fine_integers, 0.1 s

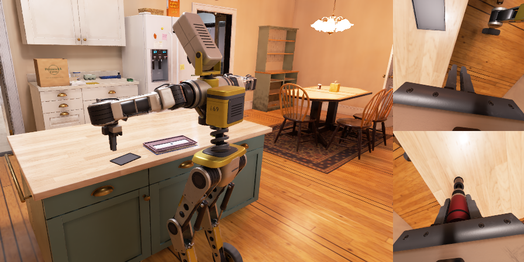R 350 -660 204, 0 0 -100, 93 -36 0, 35. L 361 325 140, 0 0 -100, -100 9 0, 9. Base. Camera -730 1027 620, 60 -74 -30, -77 -63 2
35000,-66043,20371,25887,17752,28,3457,36079,32519,13963,21140,-23238,-12,944,0,0,0

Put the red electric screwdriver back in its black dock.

34997,-66076,18469,25889,17749,17,0,36075,32544,13951,21139,-23237,-9,972,-1,0,-3
